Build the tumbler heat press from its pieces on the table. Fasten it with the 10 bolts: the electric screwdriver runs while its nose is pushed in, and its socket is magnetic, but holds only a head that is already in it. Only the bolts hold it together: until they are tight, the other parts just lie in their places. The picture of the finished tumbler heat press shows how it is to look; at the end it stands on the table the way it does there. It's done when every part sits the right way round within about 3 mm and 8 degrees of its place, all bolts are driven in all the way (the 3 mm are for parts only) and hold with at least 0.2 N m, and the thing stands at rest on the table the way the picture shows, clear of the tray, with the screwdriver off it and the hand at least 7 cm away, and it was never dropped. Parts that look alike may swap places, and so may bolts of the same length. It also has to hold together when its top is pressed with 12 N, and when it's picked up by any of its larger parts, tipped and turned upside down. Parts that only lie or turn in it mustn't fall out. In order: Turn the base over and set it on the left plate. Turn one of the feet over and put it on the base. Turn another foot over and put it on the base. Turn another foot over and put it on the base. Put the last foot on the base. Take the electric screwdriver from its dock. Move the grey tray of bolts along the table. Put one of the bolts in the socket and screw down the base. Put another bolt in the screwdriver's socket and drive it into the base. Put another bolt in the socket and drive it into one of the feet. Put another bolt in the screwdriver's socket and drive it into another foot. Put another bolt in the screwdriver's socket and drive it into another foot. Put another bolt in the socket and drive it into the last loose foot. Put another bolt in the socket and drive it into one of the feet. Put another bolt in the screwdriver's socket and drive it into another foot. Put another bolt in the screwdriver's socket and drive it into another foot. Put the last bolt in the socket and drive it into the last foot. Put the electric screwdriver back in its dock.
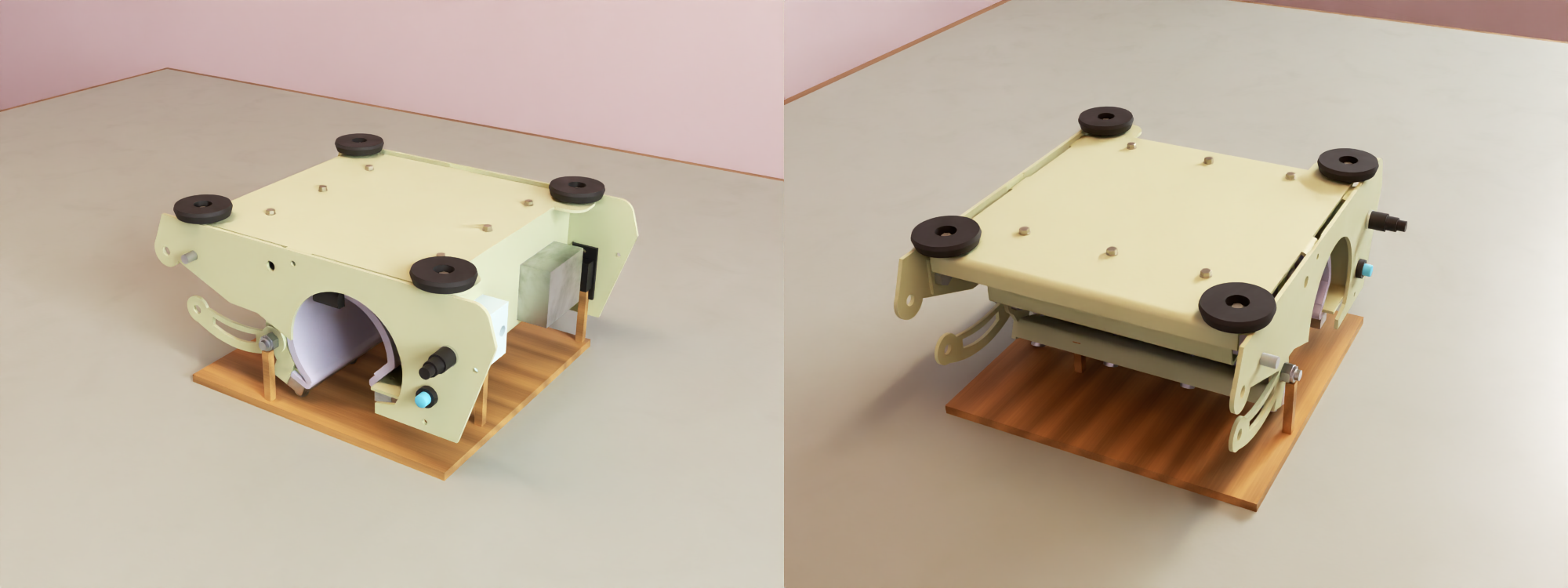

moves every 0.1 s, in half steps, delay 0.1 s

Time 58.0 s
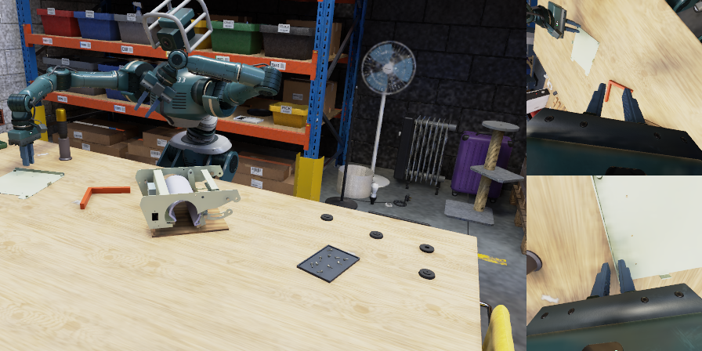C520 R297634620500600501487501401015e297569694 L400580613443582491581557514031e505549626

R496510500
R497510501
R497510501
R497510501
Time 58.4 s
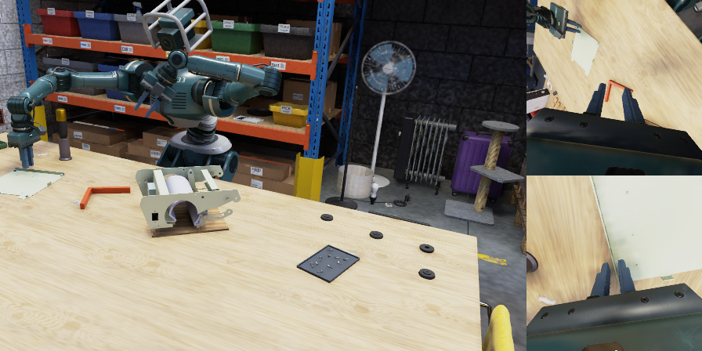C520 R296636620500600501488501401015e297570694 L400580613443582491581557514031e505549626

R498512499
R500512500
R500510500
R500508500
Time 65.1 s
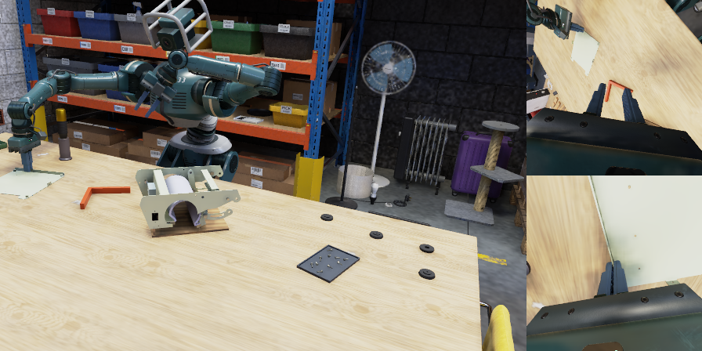C520 R296640620500600501488501401001e297572694 L400580613443582491581557514031e505549626

R506484501508504498500
R517478507511508497500
R528472515512514495500
R542470523512520495500
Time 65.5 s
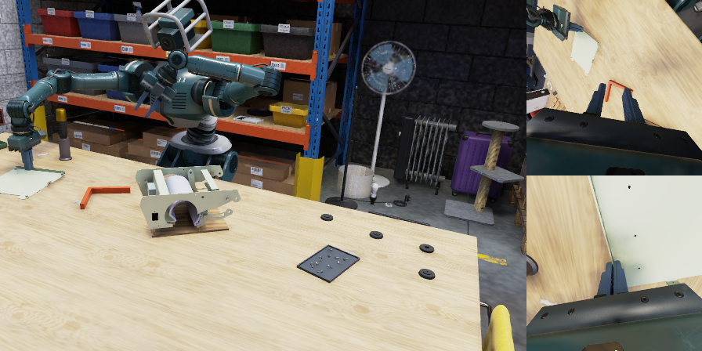C520 R298637621501600507483507402001e298570691 L400580613443582491581557514031e505549626

R554472530511524497500
R561476531511526497500
R564478528512526495500
R567480527512526495500
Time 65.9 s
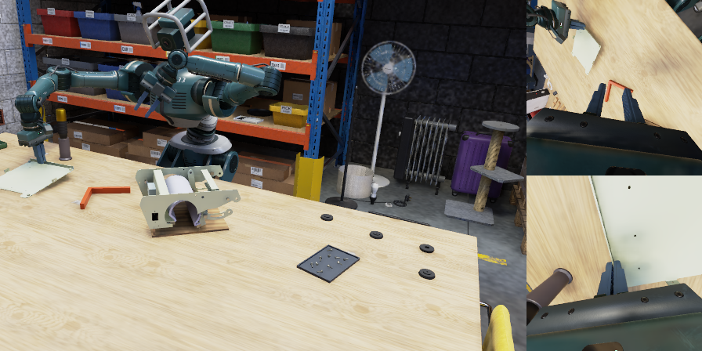C520 R308633626505599513468514406001e297568693 L400580613443582491581557514031e505549626

R568480526509526496500
R570482522509526496500
R573482517510526494500
R576484512508528493500
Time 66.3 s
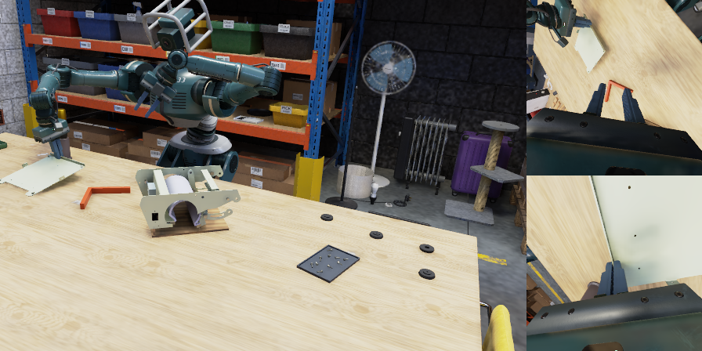C520 R322629631511598518449521416001e297566694 L400580613443582491581557514031e505549626

R575486509507526495500
R575486504506526494500e512490486
R576486503506526494500
R575486500505526496500
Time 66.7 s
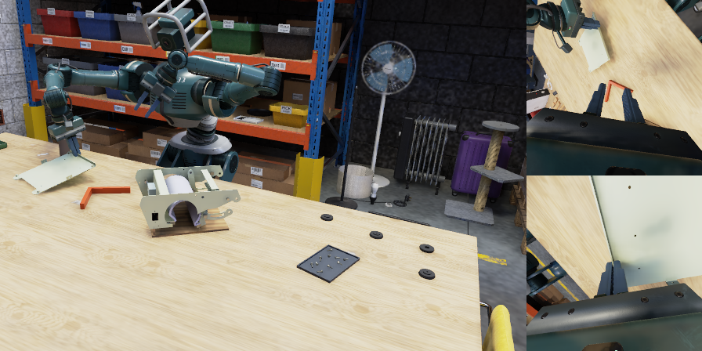C520 R337626633518597519433526430001e299565691 L400580613443582491581557514031e505549626

R574488494505526496500
R575490491503528495500
R576490489503528495500
R574490486503526495500
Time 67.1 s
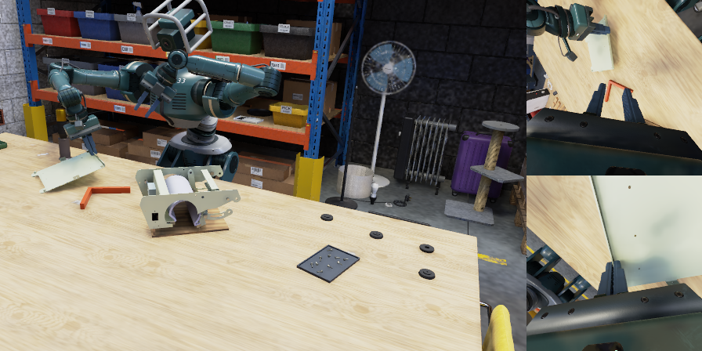C520 R355624631526595516419530449001e303563686 L400580613443582491581557514031e505549626

R572488480504526493500
R570486476502526492500
R566484475503526490500
R558480472504526489500e526494478
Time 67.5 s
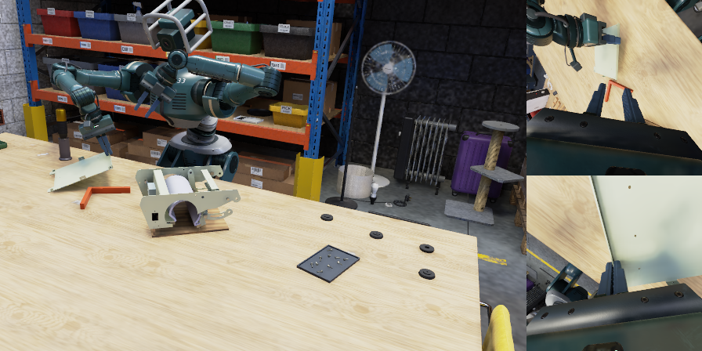C520 R370622627532594512412534468001e309563680 L400580613443582491581557514031e505549626

R550476470503524486500
R535468473503518481500
R513458480504512475500
R491452488507506470500
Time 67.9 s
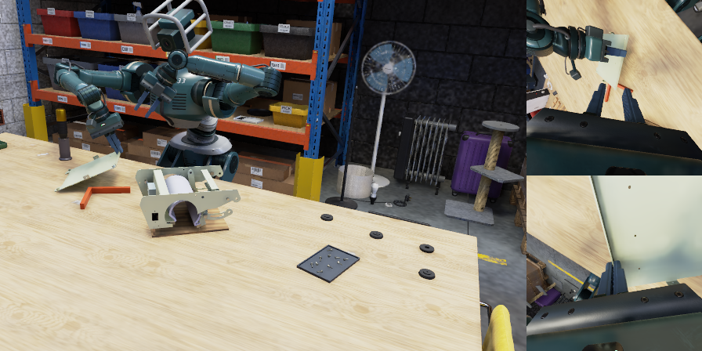C520 R379618622542590508411543482001e312562678 L400580613443582491581557514031e505549626

R473448492507502465500 L497500501
R463448493507500463500 L489506499
R456448492507500463500 L474512497
R456454492507500467500 L454522493
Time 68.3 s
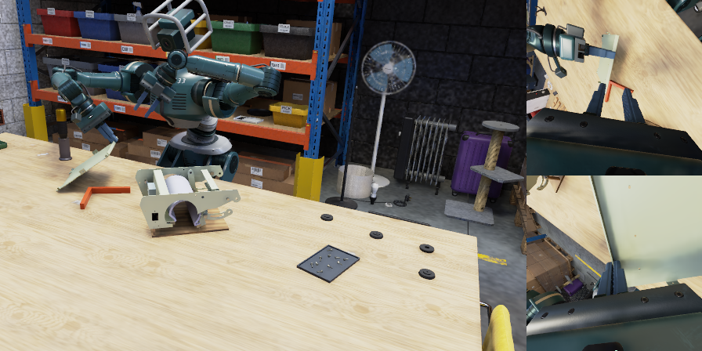C520 R374607619562577510424563487001e307567681 L399580613443582491581557514031e504549625

R458460493506500469500 L435528490
R464470494504500475500 L421534487e428484470
R473480495503498481500 L413536484
R486490497 L415536485
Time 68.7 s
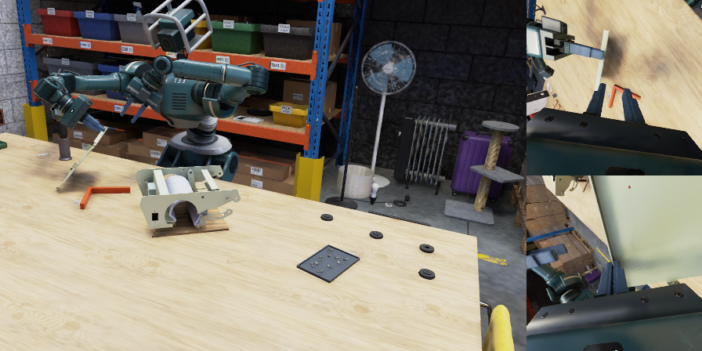C520 R365598618579560513441580490001e305571684 L384586611444582491581557514031e488546618

R496498500502500496500 L424534488
R498500499501500498500 L442524489
L461516492
L480510496
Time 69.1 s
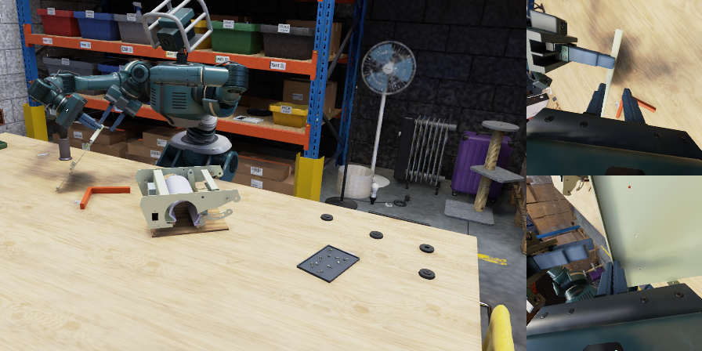C520 R364597618581558513443582491001e305572684 L370593608444582491581557514031e475547615

hold
L498500499
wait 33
L496504498
L492508498
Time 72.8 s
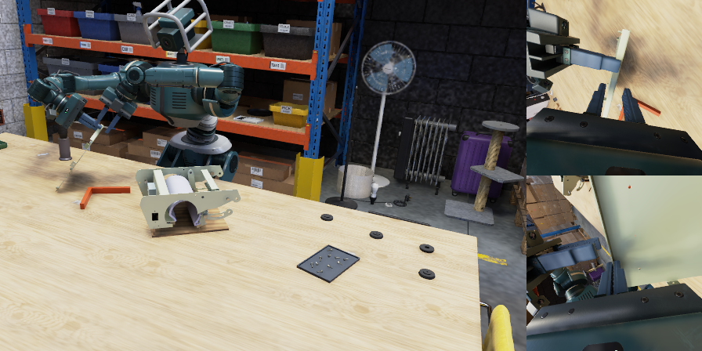C520 R364597618581558513443582491001e305572684 L368594608443582491581557514031e474547615

L486516497
L480524496499500502500
L478528495
L481526494501500503500e483506498
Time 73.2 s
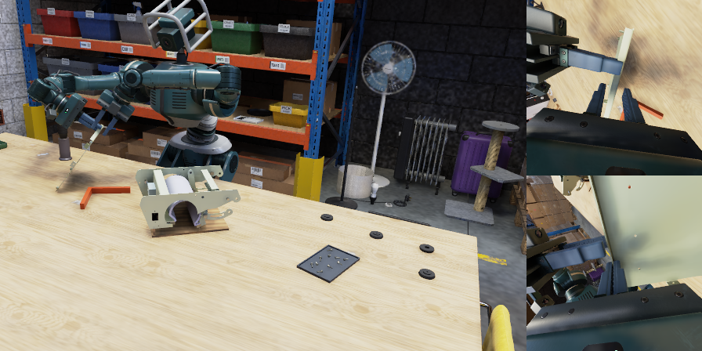C520 R364597618581558513443582491001e305572684 L365597607443582491580558514031e470549614

L484522496501500503500
L489516496
L492510498
L496504498
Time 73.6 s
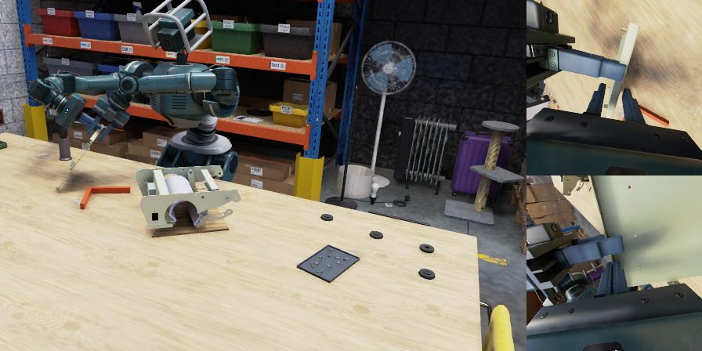C520 R364597618581558513443582491001e305572684 L362601607442581491580559514031e468550613

hold
L500500500500500500470
hold
hold
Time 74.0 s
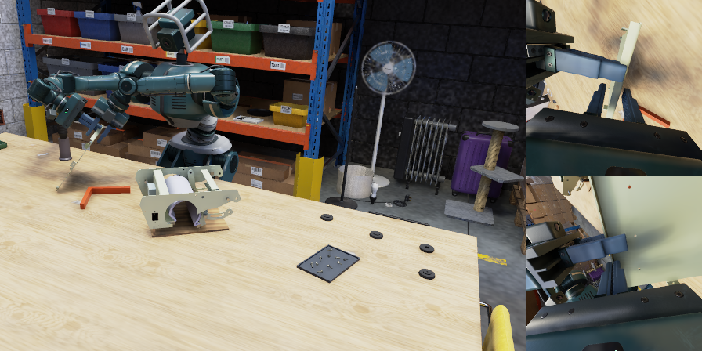C520 R364597618580558513443582491001e305572684 L361602606442581491580559514021e468550613

L498502499
L498500499
R500502500
hold
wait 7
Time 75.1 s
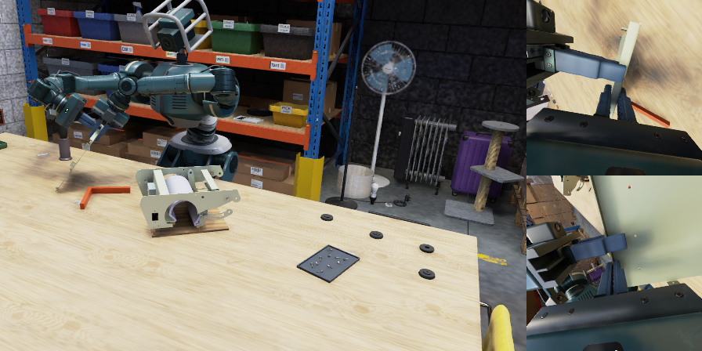C520 R364597618581558513443582491001e305572684 L361602607442581491580559514012e468550613

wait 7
R501502498501500498515
R501502498501500498514
hold
R502500501500498500500
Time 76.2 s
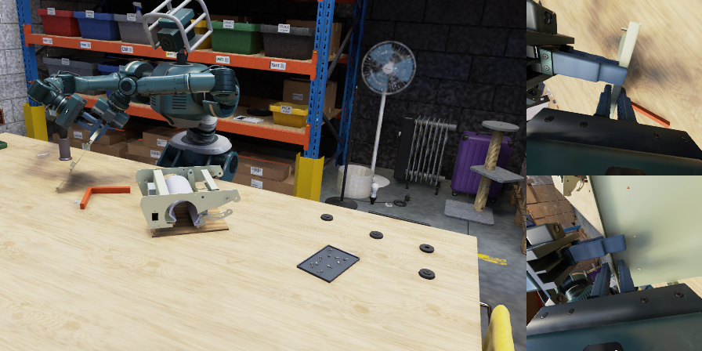C520 R364597618581557513443582491015e305572684 L361602607442581491580559514012e468550613

hold
hold
hold
R500500500500500500505
R497498501
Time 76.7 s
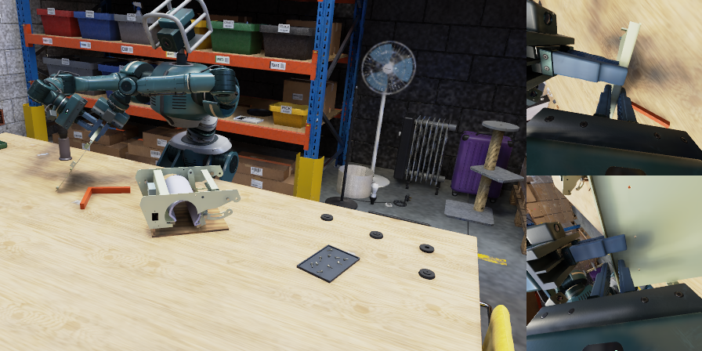C520 R364597618581557514443582490016e305572683 L361602607442581491580559514012e468550613

R491496500
R483490498
R473480495 L496496498
R462474495501500503500 L496490498
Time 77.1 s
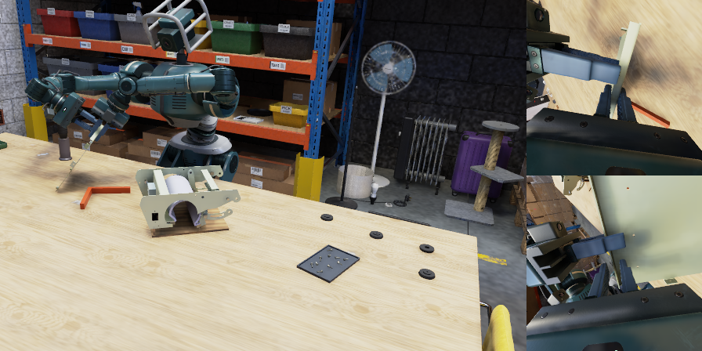C520 R361595617581558514443582490020e305571684 L361602607442581491580558514012e467550613

R446472503500500509503 L498478499500498500500
R437478516498500517500 L501468498501494498500
R427484533494500528494 L505458498504484493500
R421494548491500541500 L508462493509476487500
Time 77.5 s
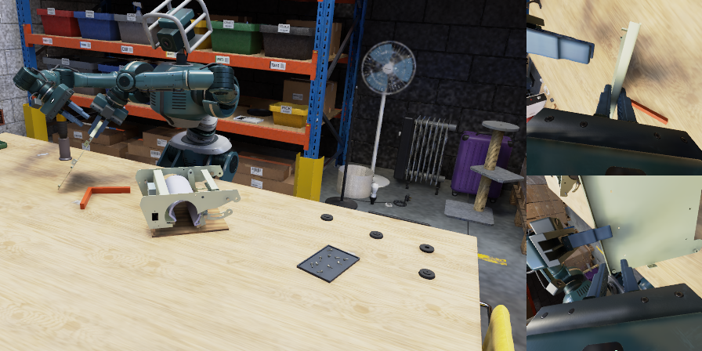C520 R348590620573567512434574489020e302566687 L362597606447584490582554519012e466547614

R410498560491500550500e459450567 L512466491511464479500
R406502567493500555500 L516472488513456473500
R406500567492500557500 L518474484513450473500
R410500565490500556500 L518478483512448477500
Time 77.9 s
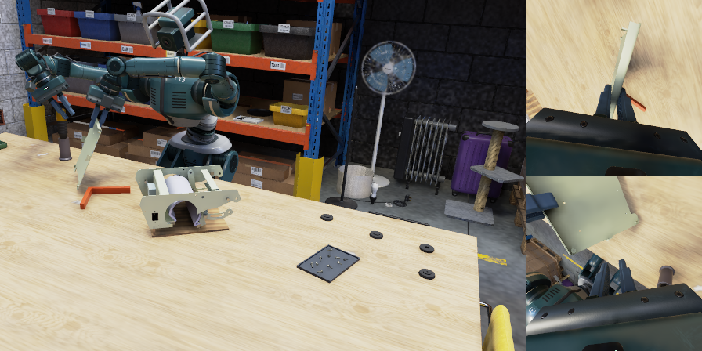C520 R328590634542590507411543485017e294556702 L365592604469594486580534549012e456538618

R411498563491500554500 L518478483513444484500
R416496562493500551500 L522480485516440488500
R433494548494500540500 L522478485514438492500
R453494532495498529500 L518478484512438495500e482482516
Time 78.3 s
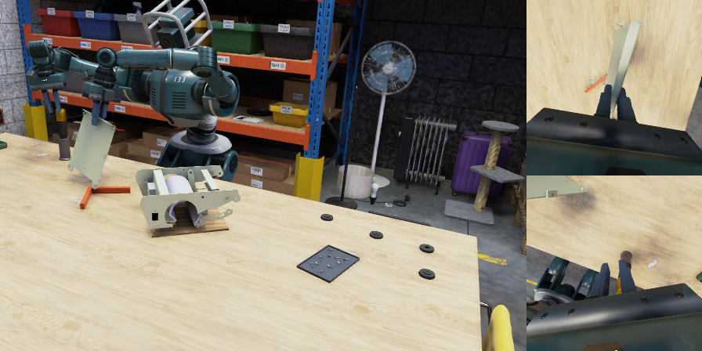C520 R313590645511599501402511484017e290553714 L369589600484598486559520578012e452536620

R473494517498498517500e498490520 L518478484511438497500
R489496508501500507500 L518478483509438496500
L518478483507438495500
L518478484507438495500
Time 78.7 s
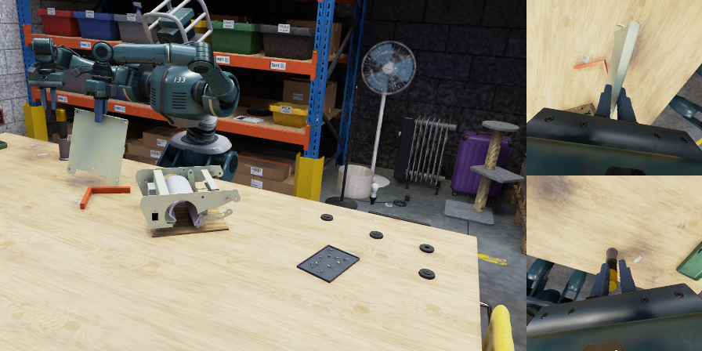C520 R308589648500600500401500483017e289551719 L372585597494599490518511598011e448533623

L517480482507438499500
L519484478511438504500
R500500500 L523488474513440509500
L526490473515442515500
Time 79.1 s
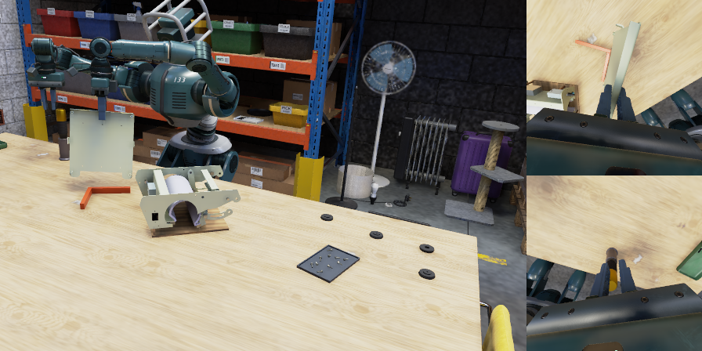C520 R308589648500600500401500483017e289551719 L376582593497600496473503596011e447532624

L526490473516440516500e534502491
L526490473519442515500
L524490472522444514500
L523490469523444517500
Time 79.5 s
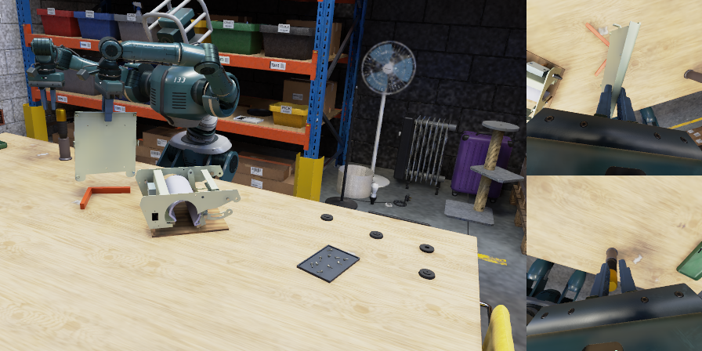C520 R308589648500600500401500483017e289551719 L382580586484599507432484571011e455534621

L525492466522446519500
L526494460519450524500
L530498453516456534500
L535500448514460542500e587528490
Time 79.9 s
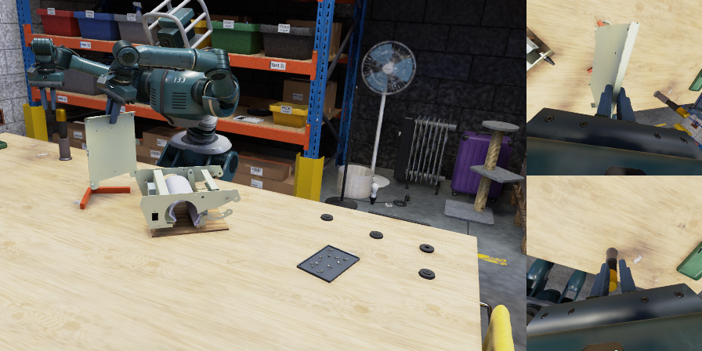C520 R307589648500600500401500483017e289551719 L388580578463592511416461538010e467538618

L540502444514462546500
L540502444512466550500
L540500442513468552500
L540498442513472552500
